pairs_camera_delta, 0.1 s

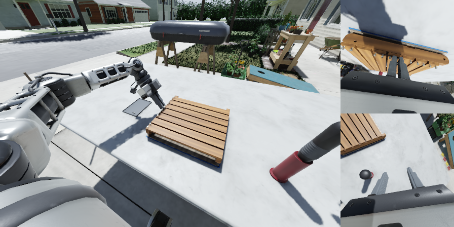R 428 -48 217, 3 20 98, 66 -74 13, 52. L -40 -39 562, 55 78 30, 44 -58 69, 6. Base. Head 28 40. Camera 404, 0 -76 -64

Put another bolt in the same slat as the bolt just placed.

L: position x=+0 y=+2 z=+2 grip=-6 | base forward=+0 left=+0 turn_left=+0.0 | head pan=-0.1 tilt=+0.0
